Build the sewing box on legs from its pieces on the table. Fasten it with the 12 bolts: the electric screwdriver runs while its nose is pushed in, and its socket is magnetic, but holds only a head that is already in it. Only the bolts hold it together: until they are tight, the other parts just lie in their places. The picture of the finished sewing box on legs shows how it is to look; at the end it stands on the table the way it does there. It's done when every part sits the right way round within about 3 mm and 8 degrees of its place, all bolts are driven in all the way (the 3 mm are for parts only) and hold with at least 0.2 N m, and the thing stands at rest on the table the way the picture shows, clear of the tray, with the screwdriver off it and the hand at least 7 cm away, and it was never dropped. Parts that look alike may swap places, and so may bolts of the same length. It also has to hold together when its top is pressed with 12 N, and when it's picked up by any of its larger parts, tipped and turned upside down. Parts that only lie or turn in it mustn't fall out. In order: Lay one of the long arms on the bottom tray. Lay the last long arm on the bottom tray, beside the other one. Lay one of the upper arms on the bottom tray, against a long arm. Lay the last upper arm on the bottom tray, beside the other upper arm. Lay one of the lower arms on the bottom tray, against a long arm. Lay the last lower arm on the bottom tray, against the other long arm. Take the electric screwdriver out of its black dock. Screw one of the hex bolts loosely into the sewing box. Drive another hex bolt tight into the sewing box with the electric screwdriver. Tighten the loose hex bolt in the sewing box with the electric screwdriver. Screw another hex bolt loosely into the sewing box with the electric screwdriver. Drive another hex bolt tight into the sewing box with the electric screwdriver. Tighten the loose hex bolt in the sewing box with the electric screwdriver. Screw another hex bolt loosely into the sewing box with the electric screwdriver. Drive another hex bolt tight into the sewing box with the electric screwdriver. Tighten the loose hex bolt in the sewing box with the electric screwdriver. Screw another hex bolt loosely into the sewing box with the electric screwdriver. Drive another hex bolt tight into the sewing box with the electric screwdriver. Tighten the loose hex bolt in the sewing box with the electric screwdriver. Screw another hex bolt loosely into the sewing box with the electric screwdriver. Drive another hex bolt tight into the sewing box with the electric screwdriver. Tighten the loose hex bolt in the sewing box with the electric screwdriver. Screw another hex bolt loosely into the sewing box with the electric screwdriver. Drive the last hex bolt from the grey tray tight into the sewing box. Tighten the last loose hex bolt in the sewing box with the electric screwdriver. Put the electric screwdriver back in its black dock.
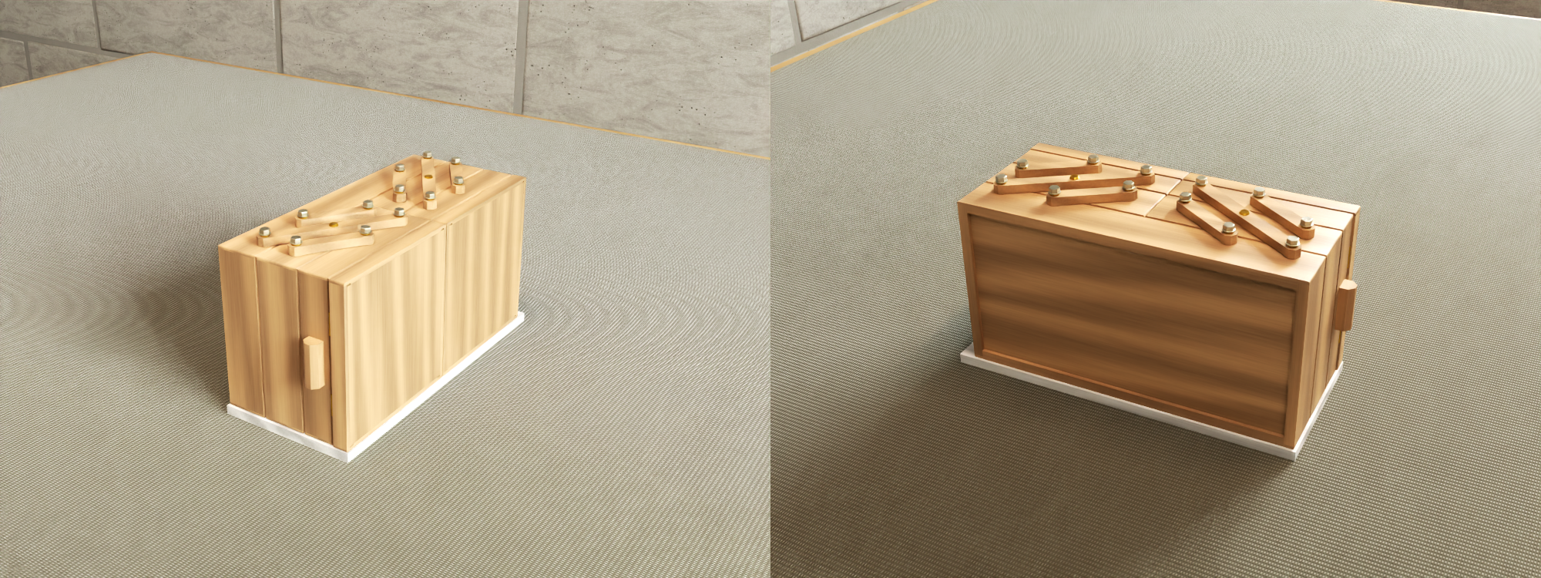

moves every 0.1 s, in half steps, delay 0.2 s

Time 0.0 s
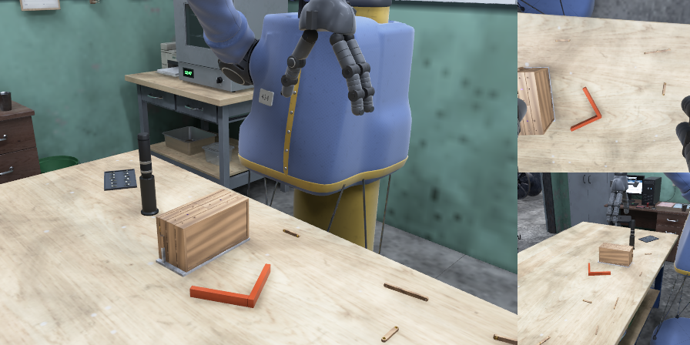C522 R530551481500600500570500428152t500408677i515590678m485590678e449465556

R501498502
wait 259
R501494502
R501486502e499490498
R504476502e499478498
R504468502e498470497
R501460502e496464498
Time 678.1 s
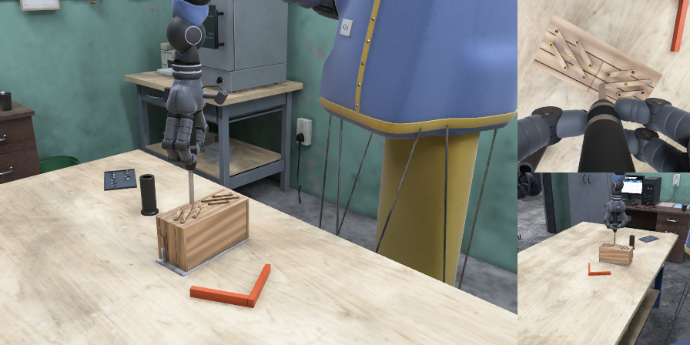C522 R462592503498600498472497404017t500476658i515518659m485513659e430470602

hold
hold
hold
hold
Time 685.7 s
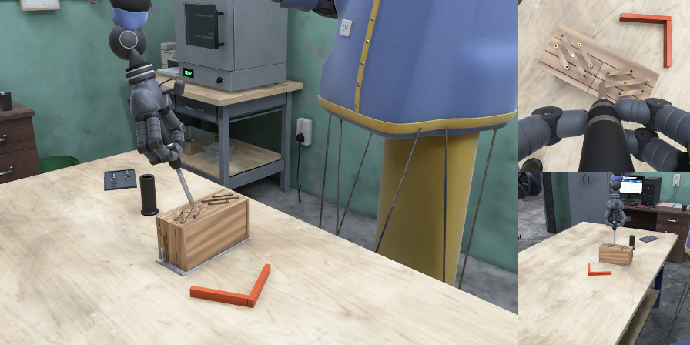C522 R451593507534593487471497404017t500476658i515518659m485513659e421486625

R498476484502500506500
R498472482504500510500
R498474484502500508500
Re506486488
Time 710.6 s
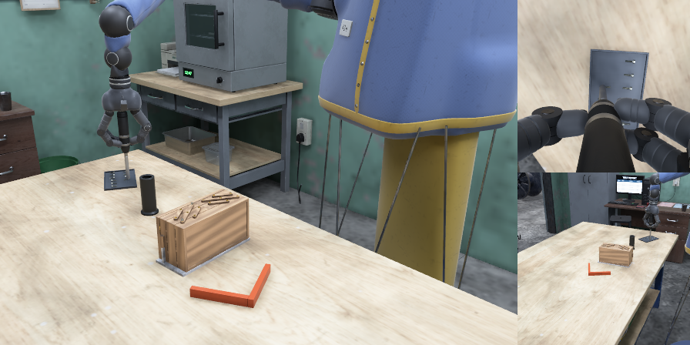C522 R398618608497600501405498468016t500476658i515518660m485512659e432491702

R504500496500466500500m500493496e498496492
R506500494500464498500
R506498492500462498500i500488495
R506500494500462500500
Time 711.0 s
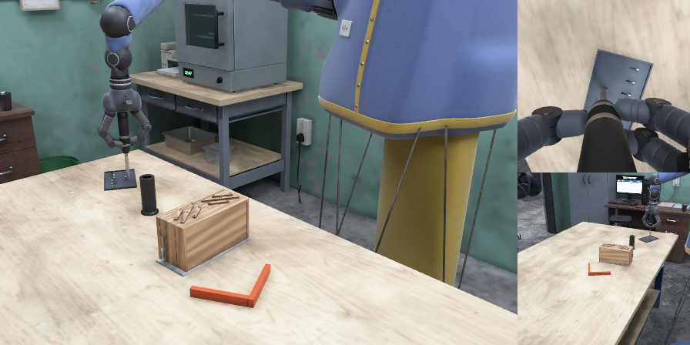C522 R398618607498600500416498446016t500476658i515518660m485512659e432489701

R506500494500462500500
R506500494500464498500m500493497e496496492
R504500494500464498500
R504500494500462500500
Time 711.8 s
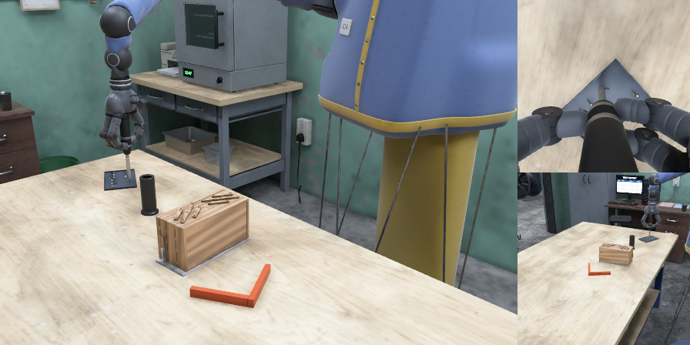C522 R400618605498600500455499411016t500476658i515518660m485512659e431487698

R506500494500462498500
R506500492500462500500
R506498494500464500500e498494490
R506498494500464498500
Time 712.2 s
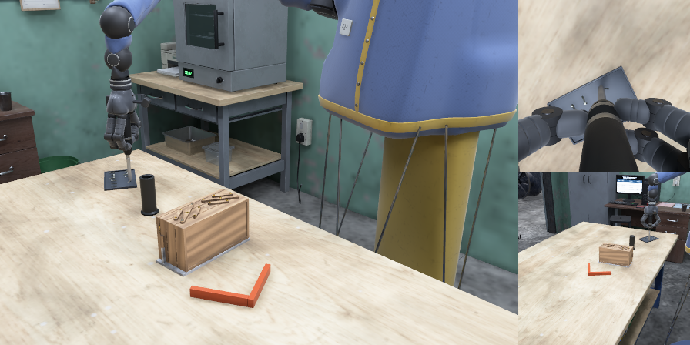C522 R400619603499600500482500402016t500476658i515518660m485512659e431486696

R506498494500462498500
R506500494500462500500e498516500
R506500494500464500500i500487494e496528506
R506498494500464498500
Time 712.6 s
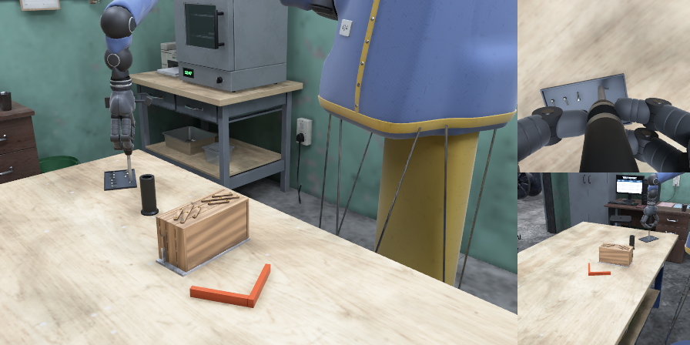C522 R401618602499600500510500400016t500476658i515518660m485512659e430485695

R506498494500462498500
R508500494500462500500
R508498492500464500500
R506498492500464500500
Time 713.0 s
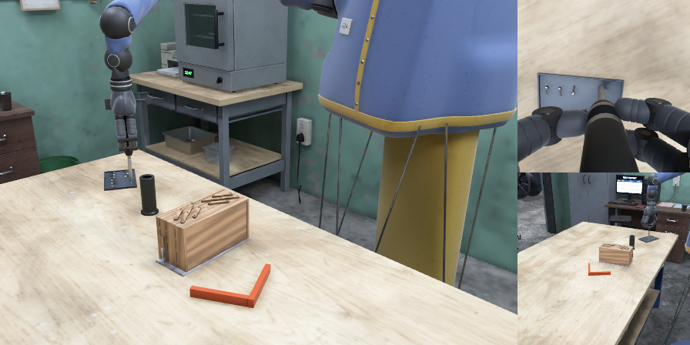C522 R402618601500600501540501408016t500476658i515518659m485512659e430486695

R504498494500466498500e498496490
R506498496500470498500
R508498494500476500500
R514498490500486500500
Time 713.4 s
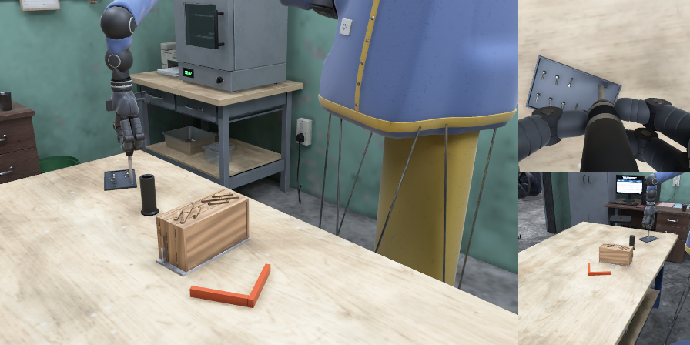C522 R403618600500600501559501419016t500476658i515518659m485512659e429485693

R514498488500494500500t500512494
R510498492
hold
hold
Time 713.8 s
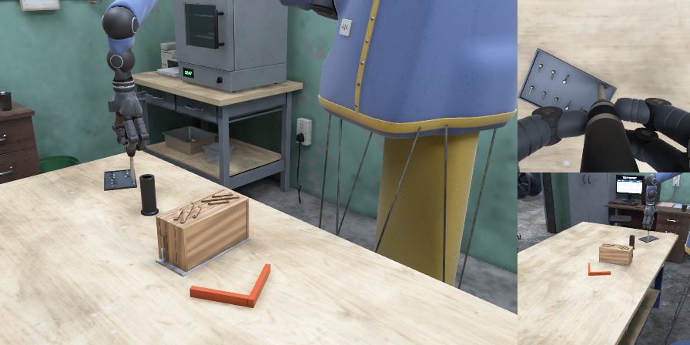C522 R404618599500600502564501424016t500476658i515518659m485512659e429484691

hold
hold
hold
hold
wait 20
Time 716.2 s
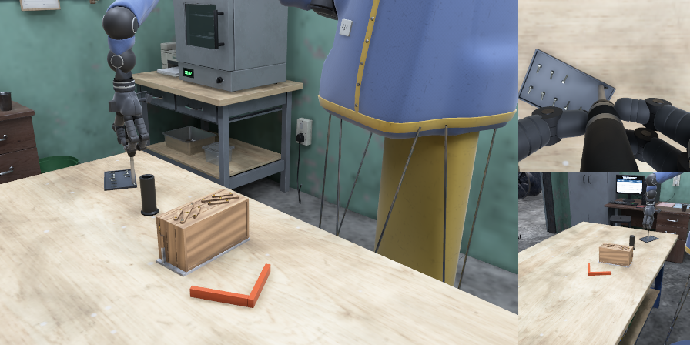C522 R404618599500600501564501423016t500476658i515518659m485512659e429484691

hold
Ri500487493
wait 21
Rt500512495
Ri500486493
hold
hold
hold
Rm500494498
hold
hold
hold
hold
hold
hold
hold
hold
hold
hold
hold
R506498496
R508498494
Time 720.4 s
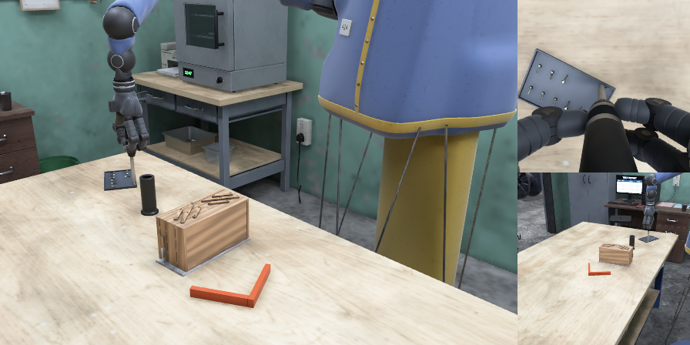C522 R404618599500600501564501423016t500476658i515518659m485512659e429484691

R506494494
R506490496
R504488498498502498500
R500486500496506498500
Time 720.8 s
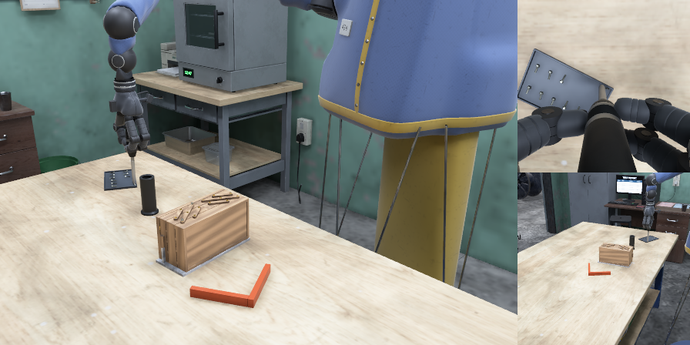C522 R405618598500600501564501423017t500476659i515518660m485512659e429484691

R496488506494514496500
R494492510492522494500t500513493e512512534
R492496514488528492500
R490496514488532492500
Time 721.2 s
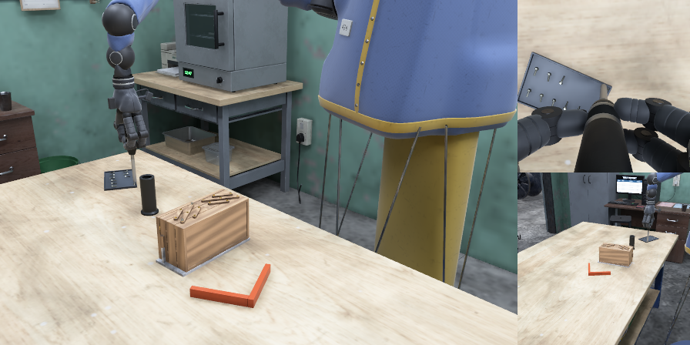C522 R404617599503600497556496417017t500476659i515518660m485512660e431485696

R490498514488534490500
R490498512488534490500e515522542
R490498514488532488500
R490496514488532488500
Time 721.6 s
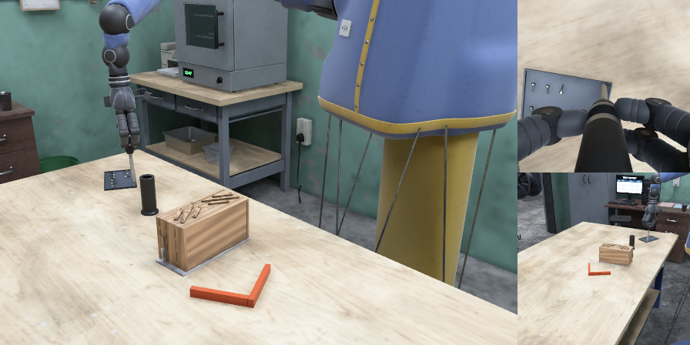C522 R402617602508599487533485407017t500476659i515518660m485512660e434490705

R492498514490532486500
R490498514490532486500
R490502514490532486500
R492502514492532484500
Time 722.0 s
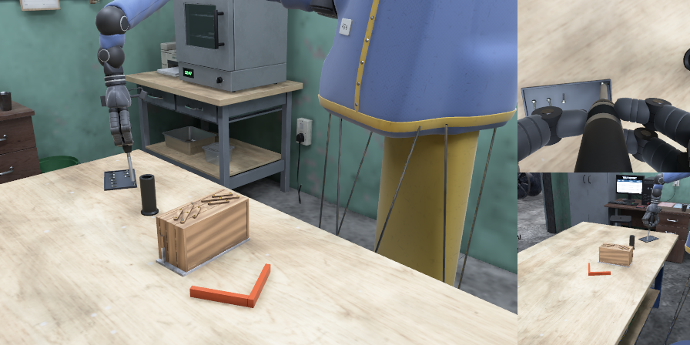C522 R399618605515596475504474404017t500476659i515518660m485512660e438495714

R492502514492532484500e514520524
R490500512492530484500
R492500512492530482500
R492502512492530480500
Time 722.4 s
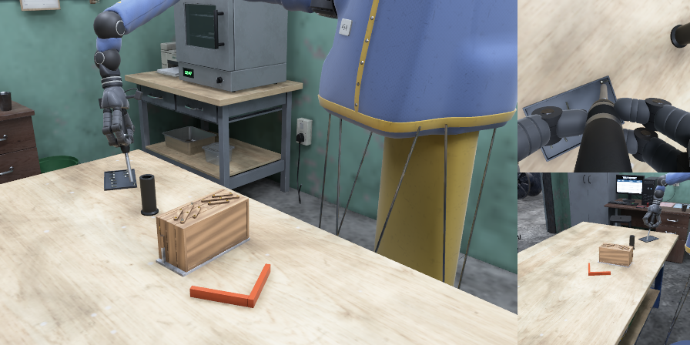C522 R397619607519592467481470406017t500476659i515518660m485512660e441499719

R492504514494530480500
R492504514494530480500
R492504512494530480500
R492504512494528478500
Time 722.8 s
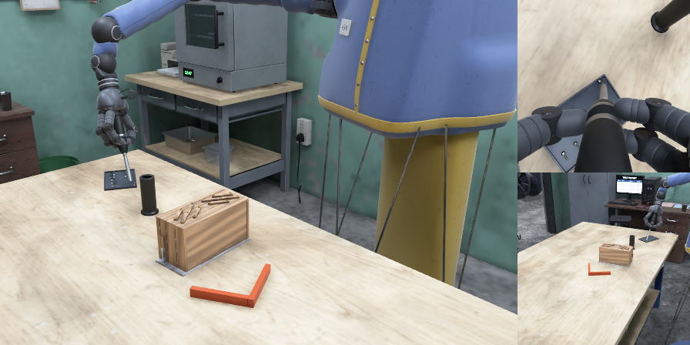C522 R394620610525586456453471417017t500476659i515518660m485512660e443504724

R494506512494528478500e504518508
R492506512496528478500
R492506512496526476500
R494508512496526476500
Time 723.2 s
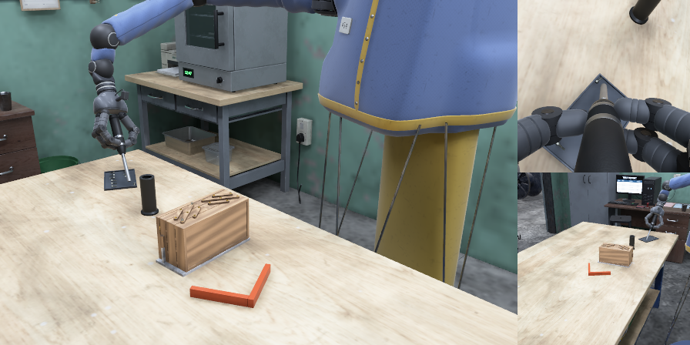C522 R393622612529581449435477428017t500476659i515518660m485512660e445508726

R494506512496526476500
R492504510496526474500
R492506510498524474500
R494508510498524472500
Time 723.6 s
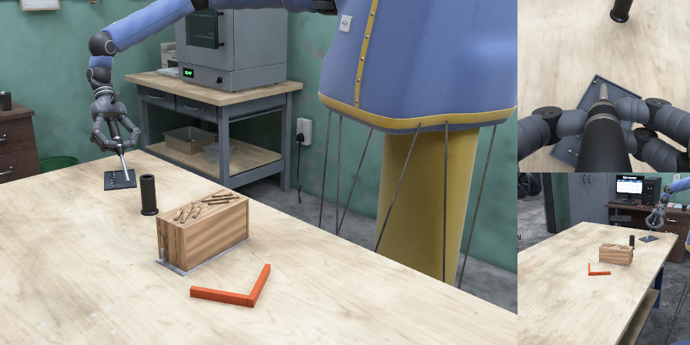C522 R390624615533573441419490443017t500476659i515518660m485512660e446513728

R496508508498524472500
R496508510498522472500
R496508510500522472500
R494510508500522470500
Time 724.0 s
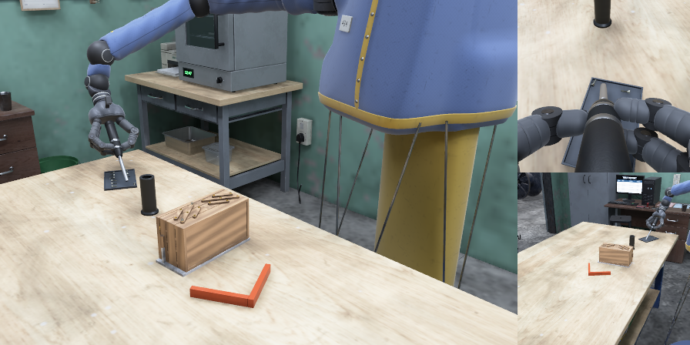C522 R389626617537565434410509458017t500476659i515518660m485512660e446519727

R494510508500520470500
R496510508500518470500e494526490
R494508508500518470500
R494508508500518470500
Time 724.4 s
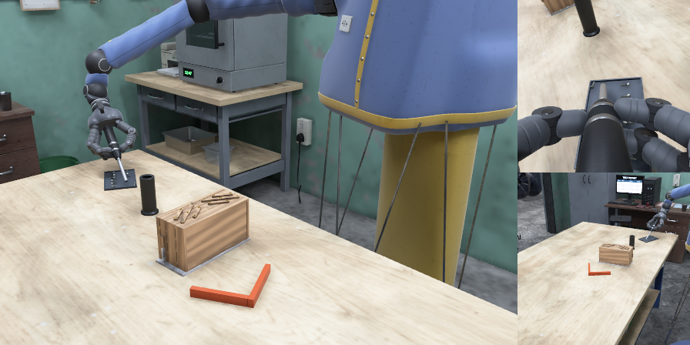C522 R387630619541555428409533474016t500476659i515518660m485512660e446524726

R496506506500516472500
R500510504500514474500
R498506502500512478500
R498504502500508484500
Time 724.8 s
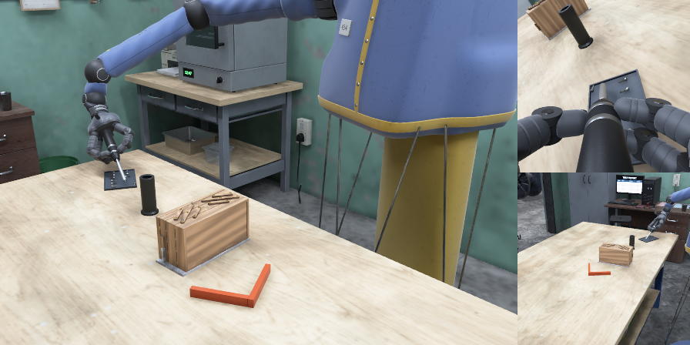C522 R386631620543548423415550483016t500476659i515518660m485512660e445530724

R500500500500504492500
hold
hold
R502496500502500500500
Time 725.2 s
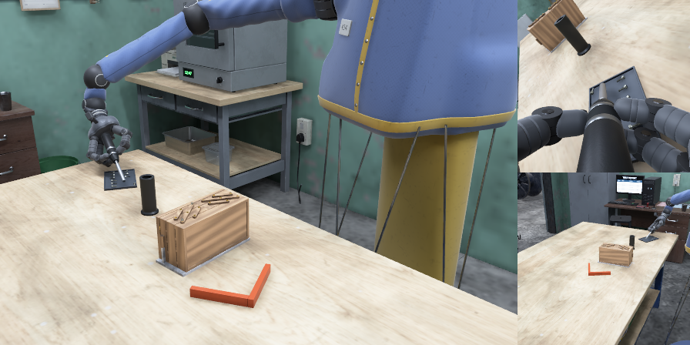C522 R385632620544544422419557486016t500476659i515518660m485512660e445532723

R502496500
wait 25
Rm500494497
hold
hold
hold
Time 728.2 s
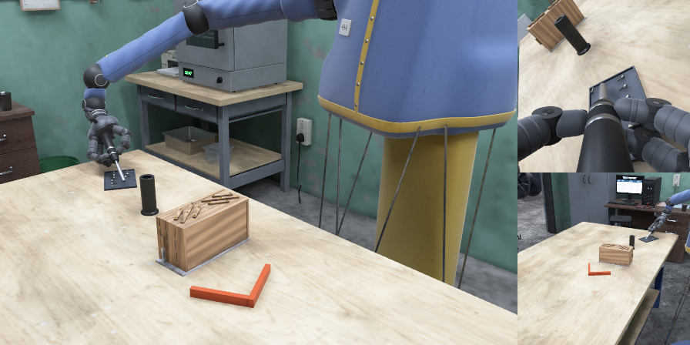C522 R385632620544544422419557487016t500476659i515518660m485512660e445532723

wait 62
R506490496504500506500
R510480494510498512500
R514470490516496518500m500493496e502462512
R516464484522494524500
R518466482526492526500
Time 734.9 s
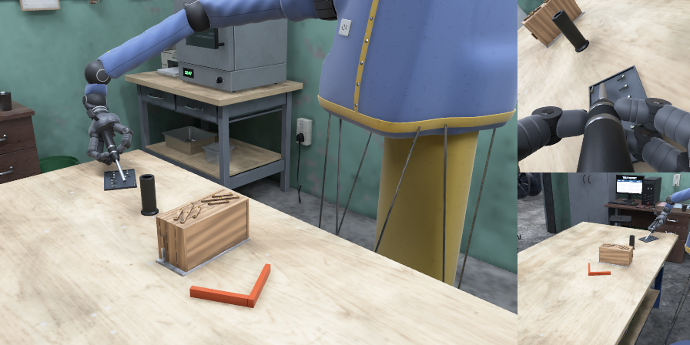C522 R387629619540555427414549489016t500476659i515518659m485512660e446528726

R520468480526490526500
R520466478524490524500
R520466478526490524500
R522468476526488524500
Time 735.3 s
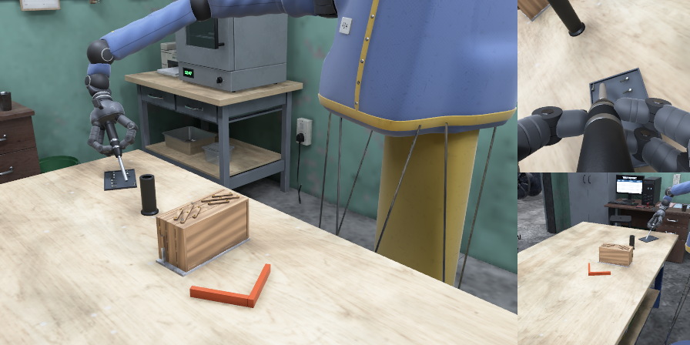C522 R390624615533572439407535491016t500476659i515518659m485512660e448519729

R522470474526488524500e484464482
R524472474528488522500
R524474472528488522500
R524478470528488522500
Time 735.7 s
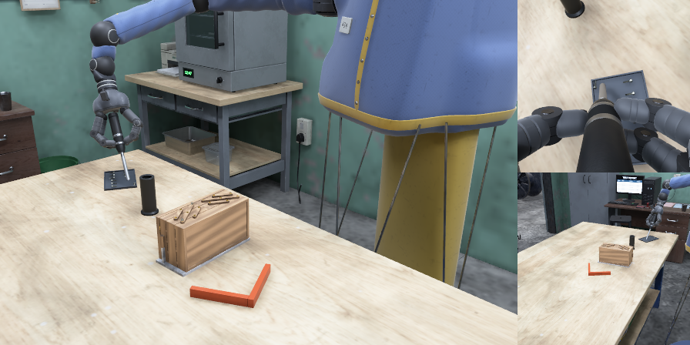C522 R394619611523587457403520489016t500476659i515518660m485512660e445511727

R526478470528486520500
R526480468528486518500e465470443
R526486468528486518500
R526486470528486518500
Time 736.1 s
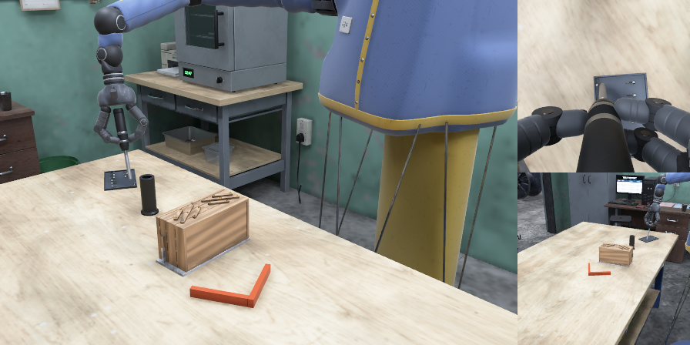C522 R399616605510597479402506481016t500476659i515518660m485512660e439506718

R524486470528488516500e461460421
R522492474524490512500e465458423
R516492478518492508500t500513494e473464438
R510494488510496506500
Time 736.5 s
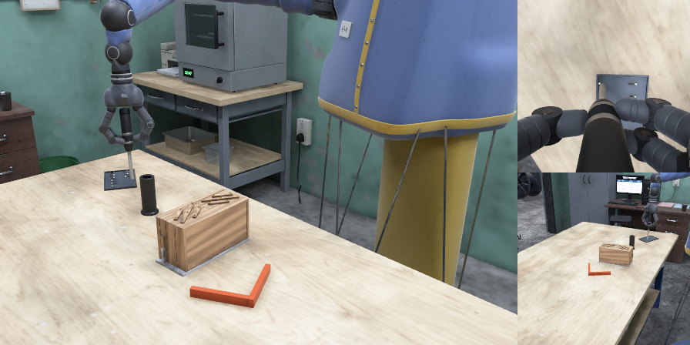C522 R403614600500600496404499474016t500476659i515518660m485512660e432498703

hold
R504498500502500500500
hold
hold
